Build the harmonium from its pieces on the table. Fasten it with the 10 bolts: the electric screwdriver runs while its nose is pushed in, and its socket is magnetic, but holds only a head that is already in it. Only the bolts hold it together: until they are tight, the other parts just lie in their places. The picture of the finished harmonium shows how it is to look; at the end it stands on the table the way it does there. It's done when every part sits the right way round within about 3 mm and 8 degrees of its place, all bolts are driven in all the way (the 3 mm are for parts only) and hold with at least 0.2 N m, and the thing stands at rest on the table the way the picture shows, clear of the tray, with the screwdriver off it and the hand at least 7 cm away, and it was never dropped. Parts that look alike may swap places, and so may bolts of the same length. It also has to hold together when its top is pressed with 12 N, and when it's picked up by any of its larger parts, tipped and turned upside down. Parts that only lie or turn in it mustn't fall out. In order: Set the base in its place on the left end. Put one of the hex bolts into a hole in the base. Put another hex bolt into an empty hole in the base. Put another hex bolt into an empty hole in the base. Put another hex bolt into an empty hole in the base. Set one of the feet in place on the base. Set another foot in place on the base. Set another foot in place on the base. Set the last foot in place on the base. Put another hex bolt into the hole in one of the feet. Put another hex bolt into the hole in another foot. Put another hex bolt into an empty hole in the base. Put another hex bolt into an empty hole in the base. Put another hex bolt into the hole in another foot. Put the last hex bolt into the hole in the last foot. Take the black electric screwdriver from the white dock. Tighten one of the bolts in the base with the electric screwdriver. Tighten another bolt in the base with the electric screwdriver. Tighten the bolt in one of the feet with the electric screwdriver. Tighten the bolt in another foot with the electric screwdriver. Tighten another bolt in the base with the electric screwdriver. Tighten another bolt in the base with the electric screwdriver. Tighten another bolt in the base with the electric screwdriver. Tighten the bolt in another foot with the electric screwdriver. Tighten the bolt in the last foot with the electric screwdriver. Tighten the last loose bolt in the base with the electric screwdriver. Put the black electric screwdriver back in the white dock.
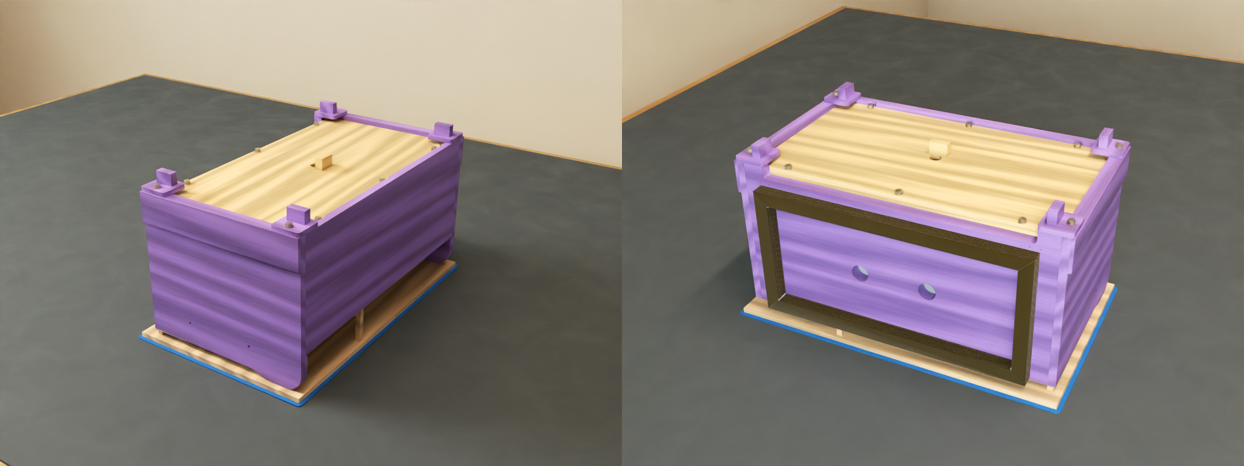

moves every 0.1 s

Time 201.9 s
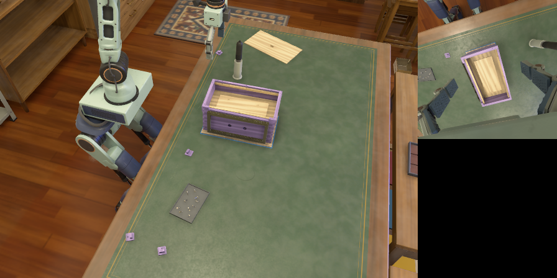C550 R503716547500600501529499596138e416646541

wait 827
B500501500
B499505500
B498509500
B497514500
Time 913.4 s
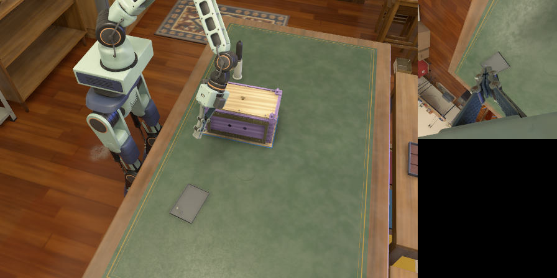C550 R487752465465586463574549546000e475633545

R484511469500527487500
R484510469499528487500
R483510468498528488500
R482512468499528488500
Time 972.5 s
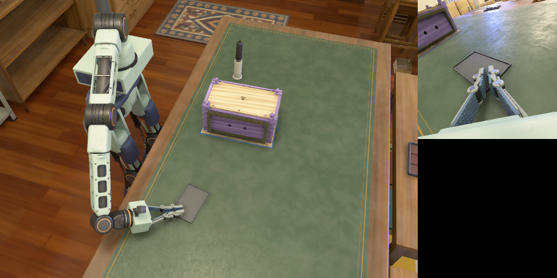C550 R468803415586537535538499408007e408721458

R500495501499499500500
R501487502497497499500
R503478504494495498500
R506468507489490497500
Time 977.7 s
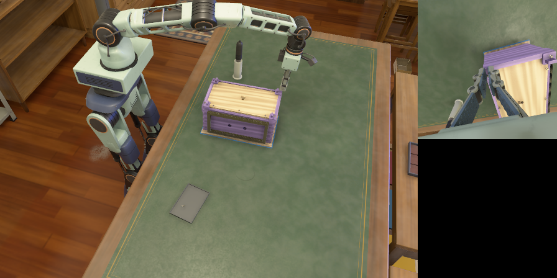C550 R576758536495600502475501403007e494670529

R500505499
R500503500
hold
hold
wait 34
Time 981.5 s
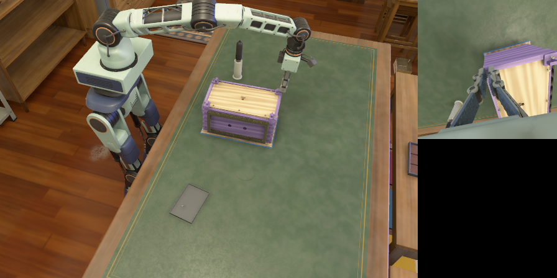C550 R576759536495600502475501403007e494671528

R499501500
R499501499
R500501499
R500502499
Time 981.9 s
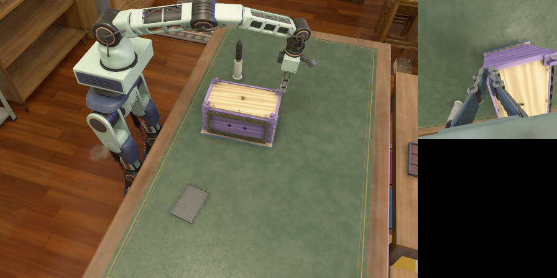C550 R576760536495600502475501403007e493670528

R499503500
hold
R500502500
hold
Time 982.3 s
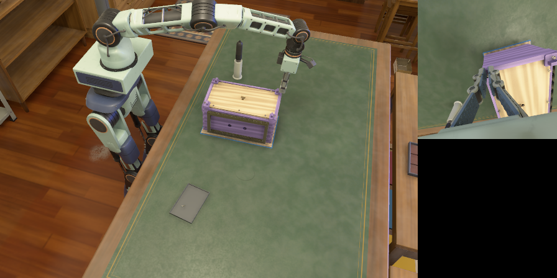C550 R575761536495600502475501403007e493670528

R501501500
R501501499
R501501500
hold
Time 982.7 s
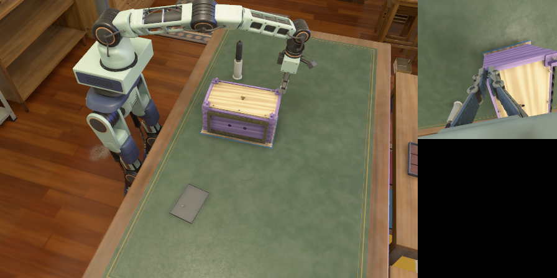C550 R576761536495600502475501403007e494671528

R500501501500499500500
R499501502
R499501501
R499501500
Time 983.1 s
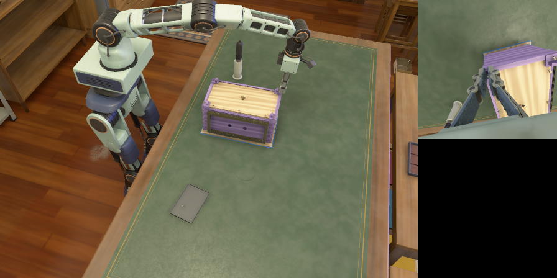C550 R576761536495600502476501403007e494671528

R500501499
hold
R501500499
R501500499
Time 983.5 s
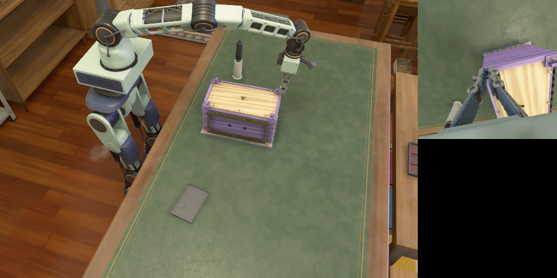C550 R576761536495600502476501403007e494671528

R501500500
R501499501
R501500501
R500501500
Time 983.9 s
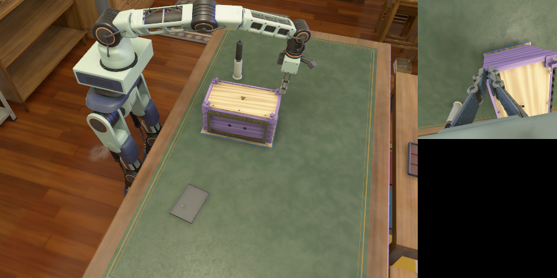C550 R576761536495600502476501403007e494672528

hold
hold
R500500500
hold
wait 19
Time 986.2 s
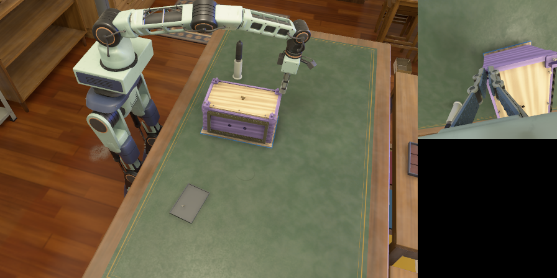C550 R576762536495600502476501403007e494672528

hold
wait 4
R499501500
hold
R500501501
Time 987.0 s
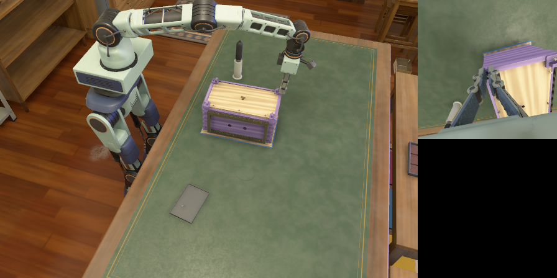C550 R576762536495600502476501403007e494671528

R500501501500500500505
hold
hold
hold
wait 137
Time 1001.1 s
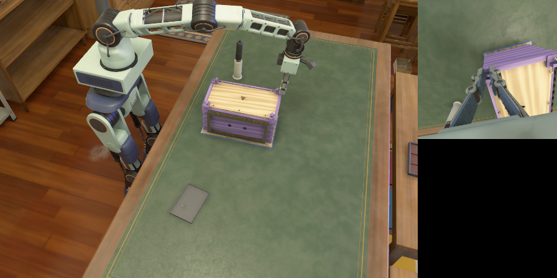C550 R576762536495600502476501403012e494671528

R500500500500500500488
hold
hold
hold
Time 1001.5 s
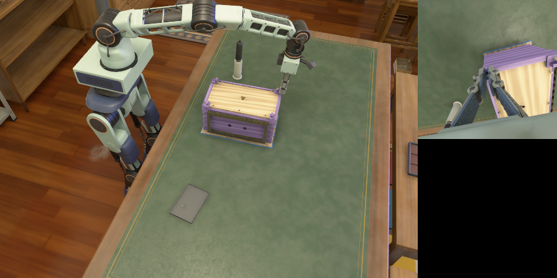C550 R576762536495600502476501403006e494671528

hold
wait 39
R500499500
hold
R501500500
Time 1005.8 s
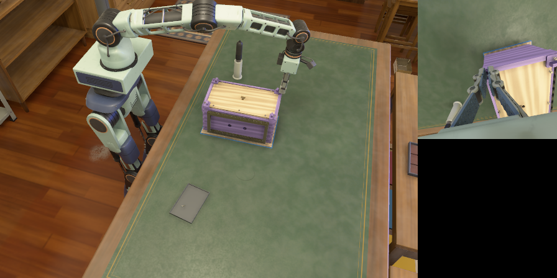C550 R576762536495600502476501403006e494671528

hold
R500501500
R500501500
R501502500
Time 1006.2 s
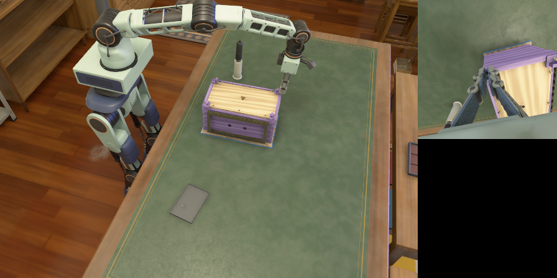C550 R576762536495600502476501403006e494672528

hold
hold
hold
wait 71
R500500500
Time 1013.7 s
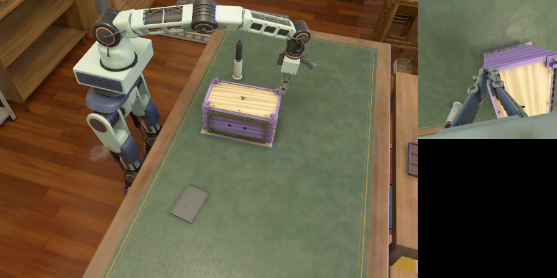C550 R576762536495600502476501403006e494672528

hold
hold
R501500499
hold
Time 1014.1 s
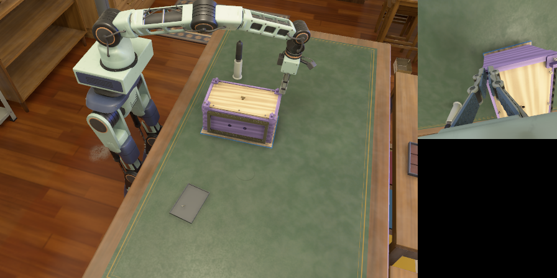C550 R576762536495600502476501403006e494672528

R500500500
hold
hold
R500501500
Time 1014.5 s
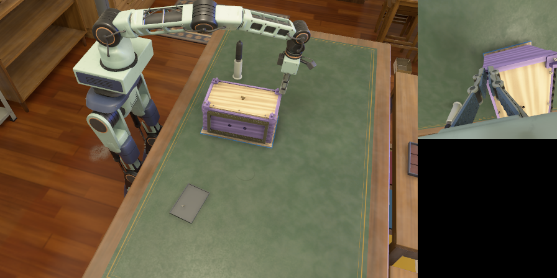C550 R576762536495600502476501403006e494672528

R500501501
hold
hold
hold
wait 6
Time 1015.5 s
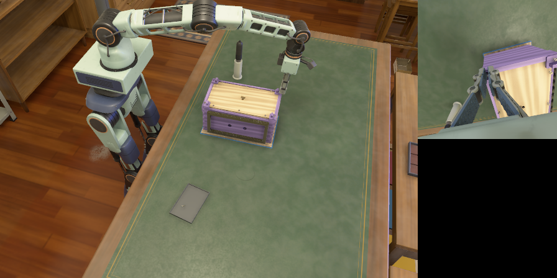C550 R576762536495600502476501403006e494672528

hold
hold
hold
hold
hold
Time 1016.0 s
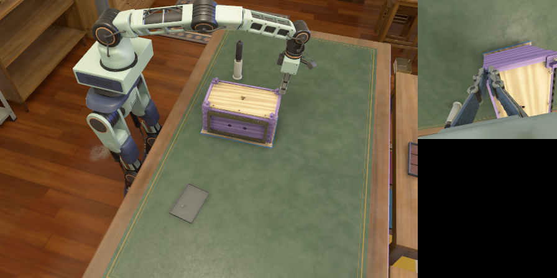C550 R576762536495600502476501403006e494672528

hold
hold
hold
hold
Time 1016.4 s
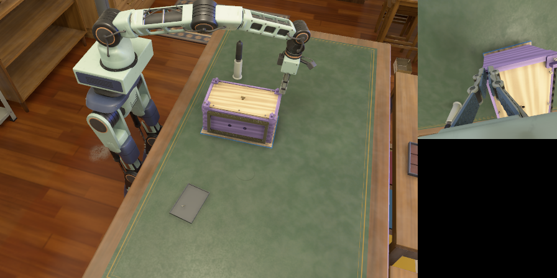C550 R576762536495600502476501403006e494672528

hold
hold
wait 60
R500500500
R500499500
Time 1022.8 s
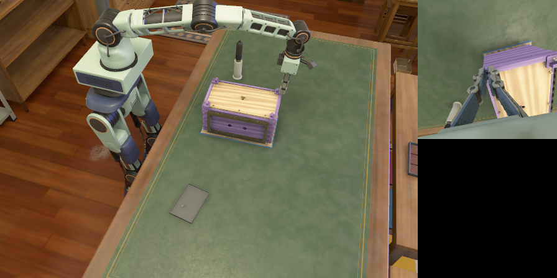C550 R576762536495600502476501403006e494672528

R501499500
hold
R501501500
hold
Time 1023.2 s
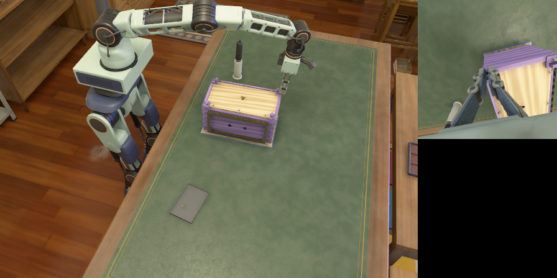C550 R576762536495600502476501403006e494672528

R500501500
R500502500
hold
R501502500
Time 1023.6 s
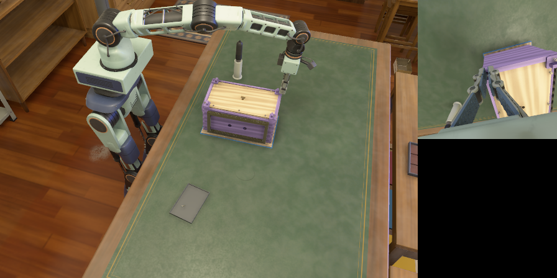C550 R576762536495600502476501403006e494672528

hold
hold
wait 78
R500501500
R500501500500500500515
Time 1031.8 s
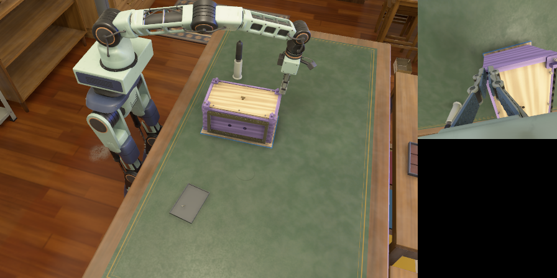C550 R576762536495600502476501403006e494672528

R500501500500500500505
hold
hold
hold
